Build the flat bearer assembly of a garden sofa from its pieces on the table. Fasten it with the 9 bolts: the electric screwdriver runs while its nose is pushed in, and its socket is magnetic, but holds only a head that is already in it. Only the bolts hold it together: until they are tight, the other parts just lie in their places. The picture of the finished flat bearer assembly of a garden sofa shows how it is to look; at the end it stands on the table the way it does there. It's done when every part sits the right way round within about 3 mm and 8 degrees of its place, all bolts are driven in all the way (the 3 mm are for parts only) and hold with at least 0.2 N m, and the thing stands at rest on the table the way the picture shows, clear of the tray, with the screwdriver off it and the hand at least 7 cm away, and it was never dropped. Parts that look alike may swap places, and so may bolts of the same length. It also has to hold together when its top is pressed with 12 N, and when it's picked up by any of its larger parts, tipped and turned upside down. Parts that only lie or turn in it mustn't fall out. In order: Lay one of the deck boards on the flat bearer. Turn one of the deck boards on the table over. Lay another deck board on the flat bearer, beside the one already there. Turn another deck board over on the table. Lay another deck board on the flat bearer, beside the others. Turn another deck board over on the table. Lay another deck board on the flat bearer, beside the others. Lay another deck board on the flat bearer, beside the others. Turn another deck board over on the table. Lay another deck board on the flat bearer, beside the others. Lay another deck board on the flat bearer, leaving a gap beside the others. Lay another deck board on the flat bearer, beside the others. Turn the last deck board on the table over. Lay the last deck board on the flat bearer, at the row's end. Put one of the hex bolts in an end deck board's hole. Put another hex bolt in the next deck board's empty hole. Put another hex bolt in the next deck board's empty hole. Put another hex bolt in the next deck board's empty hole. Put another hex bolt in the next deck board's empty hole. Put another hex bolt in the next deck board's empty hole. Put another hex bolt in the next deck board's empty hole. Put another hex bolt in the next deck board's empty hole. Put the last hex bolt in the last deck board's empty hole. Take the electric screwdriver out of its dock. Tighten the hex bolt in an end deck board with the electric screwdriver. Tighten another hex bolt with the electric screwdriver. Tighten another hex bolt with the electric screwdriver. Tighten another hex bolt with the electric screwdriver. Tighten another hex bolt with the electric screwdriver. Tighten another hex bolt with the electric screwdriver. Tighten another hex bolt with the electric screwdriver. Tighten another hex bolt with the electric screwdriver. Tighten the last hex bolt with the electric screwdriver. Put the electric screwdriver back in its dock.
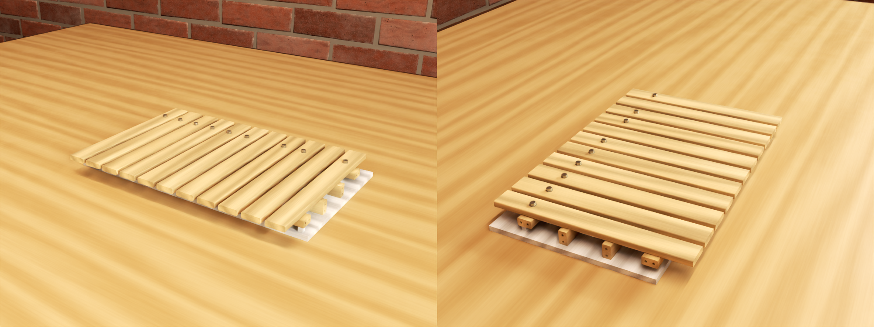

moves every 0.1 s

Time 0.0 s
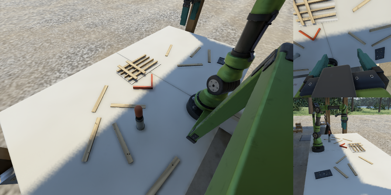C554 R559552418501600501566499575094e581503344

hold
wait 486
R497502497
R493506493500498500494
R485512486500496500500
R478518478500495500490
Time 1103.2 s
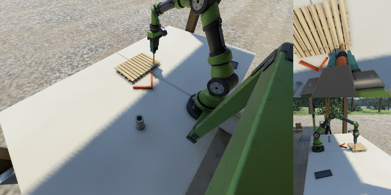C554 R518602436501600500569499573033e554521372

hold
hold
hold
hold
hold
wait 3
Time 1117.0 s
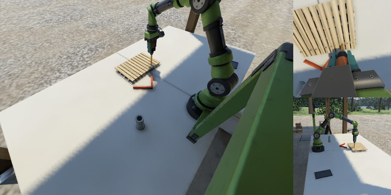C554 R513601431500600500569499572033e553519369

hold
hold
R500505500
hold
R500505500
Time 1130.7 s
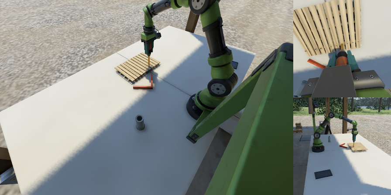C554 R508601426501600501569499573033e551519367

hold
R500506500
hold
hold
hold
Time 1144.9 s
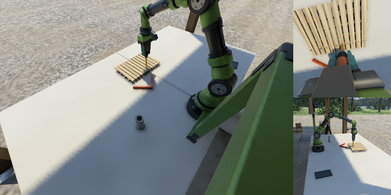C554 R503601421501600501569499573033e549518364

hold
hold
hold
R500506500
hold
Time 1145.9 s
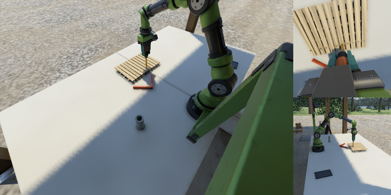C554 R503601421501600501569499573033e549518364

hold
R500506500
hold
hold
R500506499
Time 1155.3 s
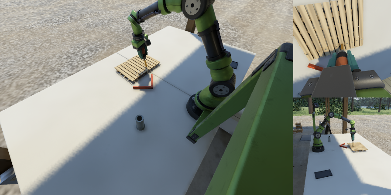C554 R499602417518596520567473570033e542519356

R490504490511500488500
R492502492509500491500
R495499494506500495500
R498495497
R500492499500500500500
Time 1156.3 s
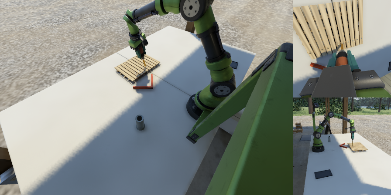C554 R497599415517597518567475570033e542519355

R504493505487500512500
R503495504489500510500
R503498503492500508500
R501500501496500505500
R500502500
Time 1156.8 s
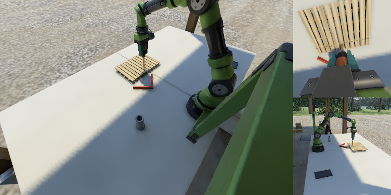C554 R499597416501600501569498572033e548517361

hold
hold
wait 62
R500500500
R500501500
R499502500
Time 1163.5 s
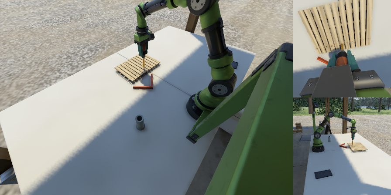C554 R499598416501600501569499572033e548517361

R499503500
R499503500
R500503500
R500503500
R500505500
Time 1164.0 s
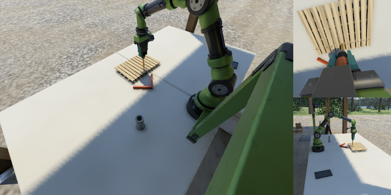C554 R498600416501600501569499572033e547518361

R501506500
R501507500
R500507500
R500507500
hold
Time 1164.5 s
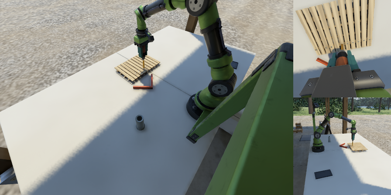C554 R498601416501600501569499572033e547518361

R500505500
hold
hold
hold
R500505500
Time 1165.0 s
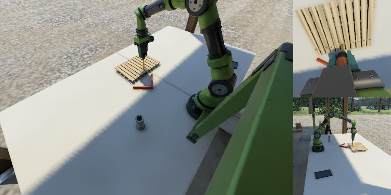C554 R498601417501600501569499572033e547518361

hold
R500506500
hold
hold
hold
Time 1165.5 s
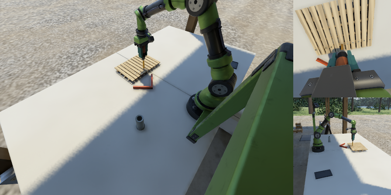C554 R499601417501600501569499572033e547518362

hold
R500505500
hold
R500506500
hold
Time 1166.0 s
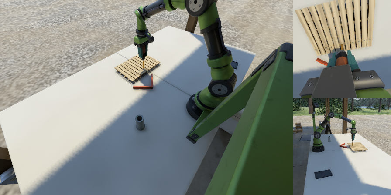C554 R499602417501600501569499572033e547518362

hold
hold
hold
hold
R500506500
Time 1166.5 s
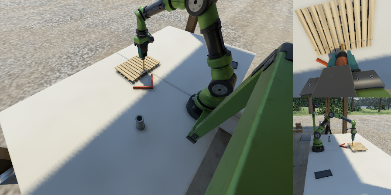C554 R499602417501600501569499572033e547519362

hold
hold
hold
R500506500
hold
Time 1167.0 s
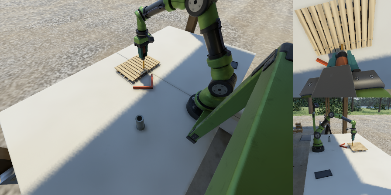C554 R499602417501600501569499572033e547519362

hold
R500506500
hold
R500506500
hold
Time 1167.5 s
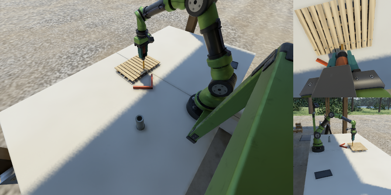C554 R499602417501600501569499572033e547519362

R500506500
hold
R500506500
R500507500
hold
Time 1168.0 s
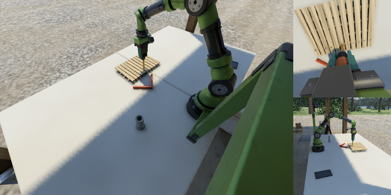C554 R499602417501600501569499572033e547519362

hold
hold
hold
hold
hold
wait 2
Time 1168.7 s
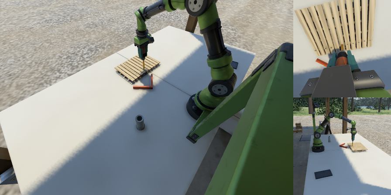C554 R498602417500600501569499572033e547519362

hold
hold
hold
hold
hold
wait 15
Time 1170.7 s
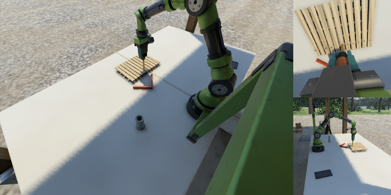C554 R498602417501600501569499572033e547519362

hold
hold
hold
hold
hold
hold
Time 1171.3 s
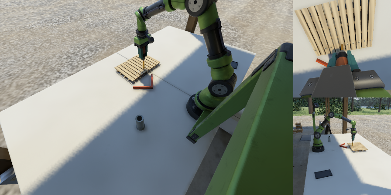C554 R498602417501600501569499572033e547519362

hold
R501505499
R500503499
R499501497501500498500
R497500495504499495500
R495501491508500492500
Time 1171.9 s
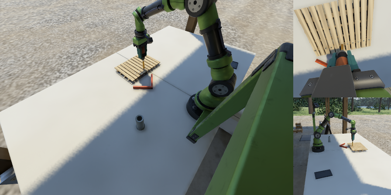C554 R497601415505600506568492572033e546518360

R492503489510500489500
R491504488511500488500
R491504488511500487500
R491504488512500488500
R491503490510501489500
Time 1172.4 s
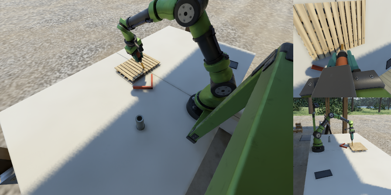C554 R492603410526592529563461567033e537521350

R493500493507501492500
R496496496
R498493499
R499491499498500502500
R499491498494500506500
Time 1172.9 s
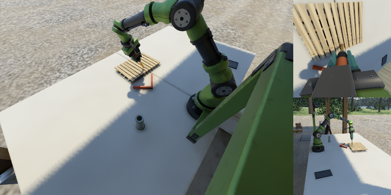C554 R491600408529591531563458565033e534523348

R498493498490500510500
R498494498488500512500
R498494498487500512500
R498493498487500512500
R498494498488500512500
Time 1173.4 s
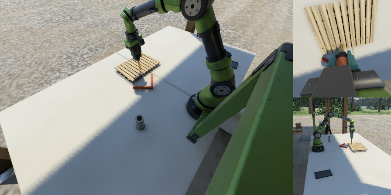C554 R490598407508599509569488572033e542519354

R498496499491500510500
R499500499494500506500
R500502499497499503500
R500502500
R500500501500500500500
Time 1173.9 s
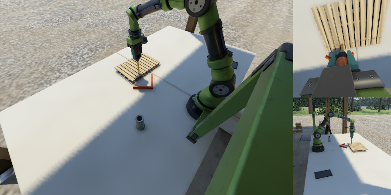C554 R489598406500600501569499573033e545518357

R500500500
hold
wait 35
R499500500
R499501501
R499503501
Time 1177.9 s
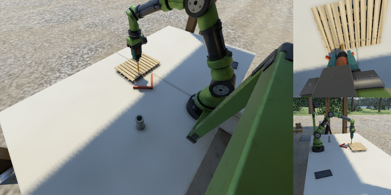C554 R489599406500600501569499573033e544518357

R499503500
R500503500
R500503500
R500504500
R500505500
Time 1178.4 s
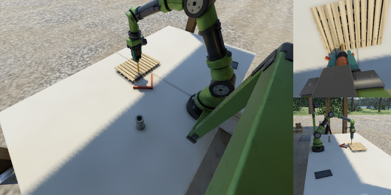C554 R489600407500600501569499573033e544518357

R500506500
R500506500
R500506500
hold
hold
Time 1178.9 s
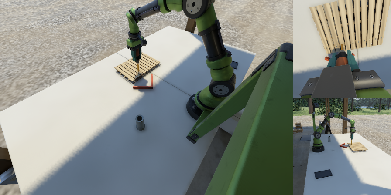C554 R489601407501600501569499573033e544519358

hold
R500505500
hold
hold
R500505500
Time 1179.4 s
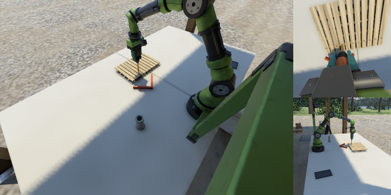C554 R489601407501600501569499573033e544519358

hold
R500505500
hold
R500505500
hold
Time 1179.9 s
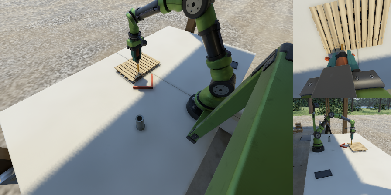C554 R489601407501600501569499573033e544519358

R500505500
hold
R500505500
R500506500
hold
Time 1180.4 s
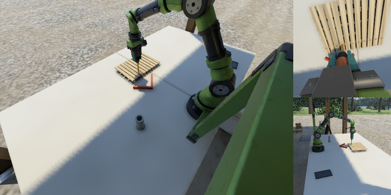C554 R489602407501600501569499573033e544519358

hold
hold
hold
hold
R500505500
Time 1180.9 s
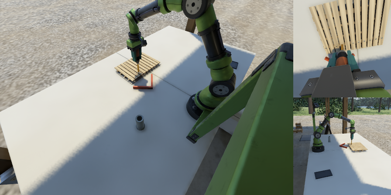C554 R489602407501600501569499573033e543519358

hold
hold
R500506500
hold
hold
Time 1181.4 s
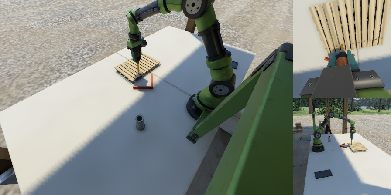C554 R489602407501600501569499573033e543519358

hold
hold
R500506500
hold
hold
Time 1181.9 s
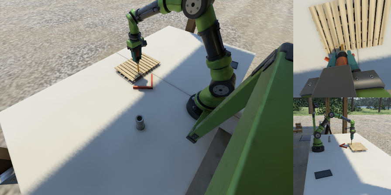C554 R489602407501600501569499573033e543519358

hold
hold
R500506500
hold
R500506500
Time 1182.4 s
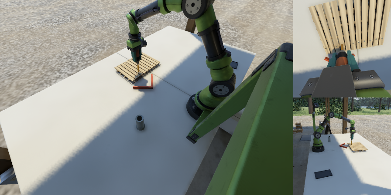C554 R489602407501600501569499573033e543519358

hold
R500507500
hold
R500506500
hold
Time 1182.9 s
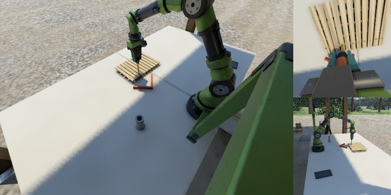C554 R489602407501600501569499573033e543519358

hold
hold
hold
hold
hold
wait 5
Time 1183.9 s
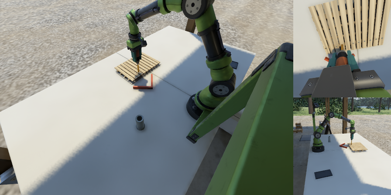C554 R489602407501600501569499573033e543519358

hold
hold
hold
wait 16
R501504499501500501500
R501502498502500501500
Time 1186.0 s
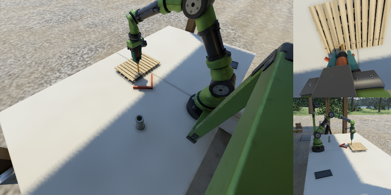C554 R489602407501600501569499573033e544519358

R500499496504500500500
R498499494506500497500
R494501492509500492500
R491503490511500489500
R490504489512500488500
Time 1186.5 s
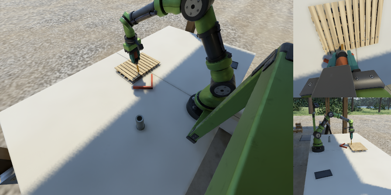C554 R487602404508599513568485572033e540519352

R490504489512500488500
R490504489513500488500
R492502490511500490500
R494499494507500494500
R496495497503500497500
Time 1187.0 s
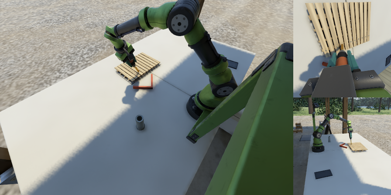C554 R482603398528590534562456565033e530525344

R498493499
R500492501497500503500
R502492503492500508500
R504493504489500510500
R504494504488500512500
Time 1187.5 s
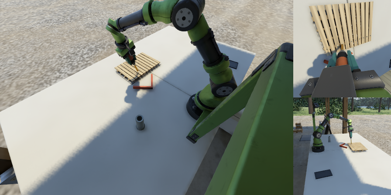C554 R482600399520594526565467568033e535522346

R503494504487500513500
R503493504487500513500
R503494504489500511500
R503498503491500508500
R502501502494500505500
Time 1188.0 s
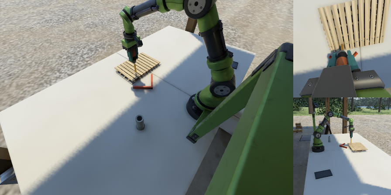C554 R484597401500600505569496572033e543517353

R501502501
R500502500
hold
hold
R500499500
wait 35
R500500501
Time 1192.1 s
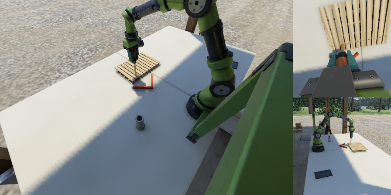C554 R484598401498600503569499572033e544517354

R500502501
R500503500
R500503499
R499503499
R500504500
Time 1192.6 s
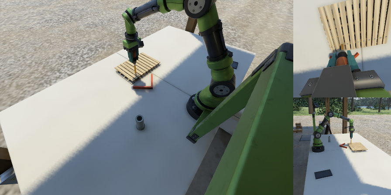C554 R484600401499600503569499572033e543518355

R500506500
R500507499
R501508499
hold
R499507499
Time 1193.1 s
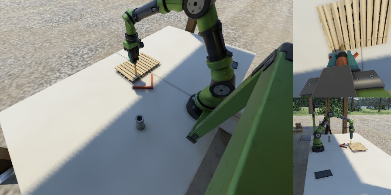C554 R485600401499600503569498572033e543518355

hold
hold
hold
hold
R500505500
